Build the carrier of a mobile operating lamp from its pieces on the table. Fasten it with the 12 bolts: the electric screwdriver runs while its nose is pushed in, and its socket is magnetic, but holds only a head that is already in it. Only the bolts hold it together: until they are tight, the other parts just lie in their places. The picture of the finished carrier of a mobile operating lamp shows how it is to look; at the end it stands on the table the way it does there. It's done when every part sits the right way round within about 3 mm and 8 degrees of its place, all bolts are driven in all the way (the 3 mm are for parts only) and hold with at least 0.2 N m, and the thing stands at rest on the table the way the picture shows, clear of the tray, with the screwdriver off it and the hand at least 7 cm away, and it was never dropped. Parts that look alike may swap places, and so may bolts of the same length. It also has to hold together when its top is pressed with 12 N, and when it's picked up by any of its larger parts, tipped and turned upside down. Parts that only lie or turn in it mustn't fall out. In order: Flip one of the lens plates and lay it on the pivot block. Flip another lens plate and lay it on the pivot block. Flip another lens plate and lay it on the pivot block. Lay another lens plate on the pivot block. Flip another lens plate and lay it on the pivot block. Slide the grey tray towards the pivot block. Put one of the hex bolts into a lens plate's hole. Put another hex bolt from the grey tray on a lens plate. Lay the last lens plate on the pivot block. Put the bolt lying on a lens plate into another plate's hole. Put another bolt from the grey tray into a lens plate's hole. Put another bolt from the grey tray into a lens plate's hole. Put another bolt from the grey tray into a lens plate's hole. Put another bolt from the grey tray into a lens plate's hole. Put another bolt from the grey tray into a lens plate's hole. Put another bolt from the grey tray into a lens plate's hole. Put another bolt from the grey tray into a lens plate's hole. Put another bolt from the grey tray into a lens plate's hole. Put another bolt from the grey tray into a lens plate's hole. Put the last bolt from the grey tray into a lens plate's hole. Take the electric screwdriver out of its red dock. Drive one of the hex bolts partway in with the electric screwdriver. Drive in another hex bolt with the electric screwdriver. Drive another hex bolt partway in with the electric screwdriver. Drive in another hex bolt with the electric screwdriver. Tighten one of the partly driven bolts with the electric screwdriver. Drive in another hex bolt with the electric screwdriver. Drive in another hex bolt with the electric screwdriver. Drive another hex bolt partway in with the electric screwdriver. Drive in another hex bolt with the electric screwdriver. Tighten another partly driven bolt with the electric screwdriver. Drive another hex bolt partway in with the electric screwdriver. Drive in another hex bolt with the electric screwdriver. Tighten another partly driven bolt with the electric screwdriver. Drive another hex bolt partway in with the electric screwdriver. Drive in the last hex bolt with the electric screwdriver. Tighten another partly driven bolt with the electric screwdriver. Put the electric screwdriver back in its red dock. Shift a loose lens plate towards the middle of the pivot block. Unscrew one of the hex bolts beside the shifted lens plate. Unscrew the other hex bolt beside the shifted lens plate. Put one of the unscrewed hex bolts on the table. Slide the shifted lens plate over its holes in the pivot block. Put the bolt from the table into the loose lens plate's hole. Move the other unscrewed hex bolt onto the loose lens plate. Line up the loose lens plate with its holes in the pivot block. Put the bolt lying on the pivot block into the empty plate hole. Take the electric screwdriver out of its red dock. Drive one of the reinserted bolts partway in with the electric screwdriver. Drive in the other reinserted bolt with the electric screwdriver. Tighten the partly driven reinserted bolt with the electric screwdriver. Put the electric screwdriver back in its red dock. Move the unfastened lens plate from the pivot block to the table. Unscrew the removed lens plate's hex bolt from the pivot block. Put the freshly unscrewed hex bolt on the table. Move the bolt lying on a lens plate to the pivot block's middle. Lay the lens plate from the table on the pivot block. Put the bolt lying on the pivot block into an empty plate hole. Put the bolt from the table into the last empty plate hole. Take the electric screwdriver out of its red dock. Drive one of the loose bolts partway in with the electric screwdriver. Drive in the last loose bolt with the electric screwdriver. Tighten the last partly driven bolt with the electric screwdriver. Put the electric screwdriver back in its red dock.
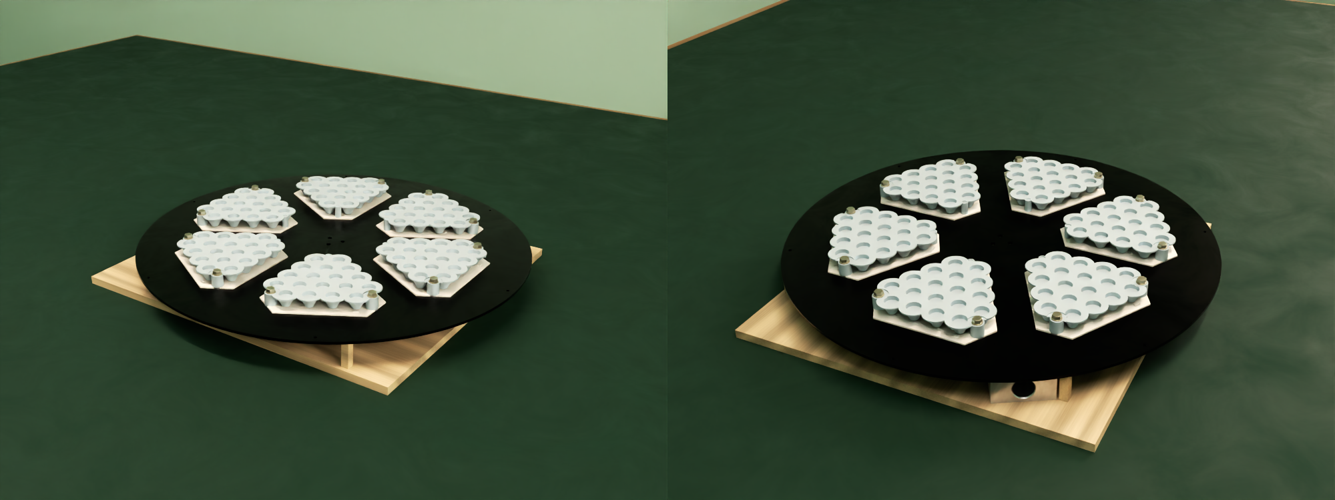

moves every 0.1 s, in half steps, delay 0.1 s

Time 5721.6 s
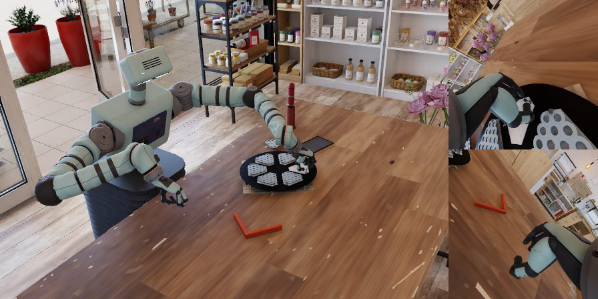C529 R444717553502600500589498454018t514518591i514560592m505536562e353688541 L566744638497600500406497466008t514475590i515446591m506464562e518688701

L500496503497574500500
L500496503497574500500e501500552
L500496503499574501500
L501496501499574501500
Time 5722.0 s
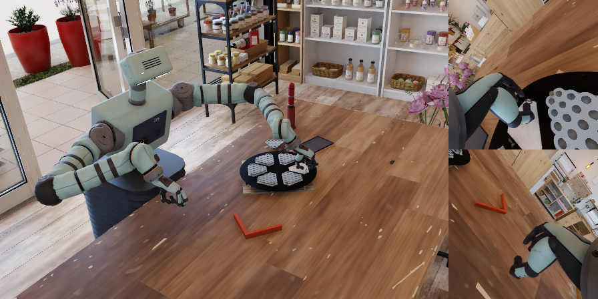C529 R444717553502600500589498454018t514518591i514560592m505536562e353688541 L566744638497600502402497522008t514475590i515446591m506464562e518688714

L501496501497576500500
L499496501497576500500
L499496499499574501500
L501496499499574501500
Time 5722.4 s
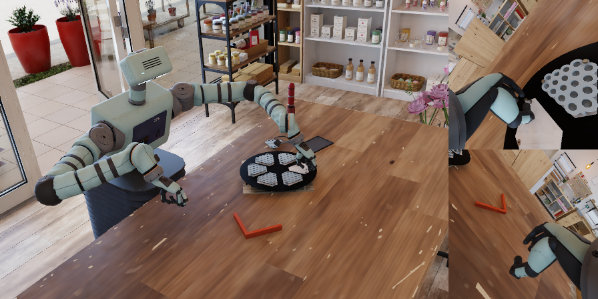C529 R444717553502600500589498454018t514518591i514560592m505536562e353688541 L567744636498600504431496572008t514475590i515446591m506464562e518690719

L500496500499574501500
L500496500500574500500
L500496500499574499500
L497498500499566499500
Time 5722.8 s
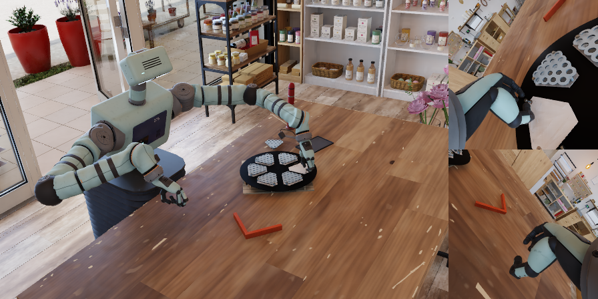C529 R444717553502600500589498454018t514518591i514560592m505536562e353688541 L567743635500600504480496598008t514475590i515446591m506464562e518696714

L497498500500550500500
L497498500500530500500
hold
hold
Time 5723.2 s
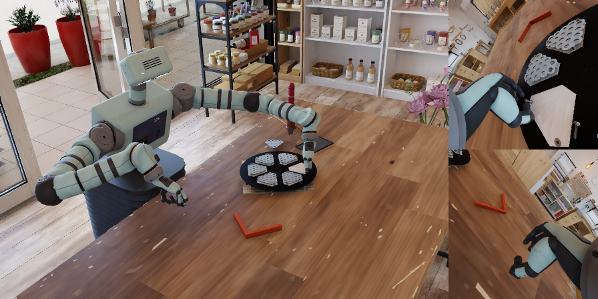C529 R444717553502600500589498454018t514518591i514560592m505536562e353688541 L566744634501600503513497599008t514475590i515446591m506464562e518698708

hold
L499496501500500500500
hold
hold
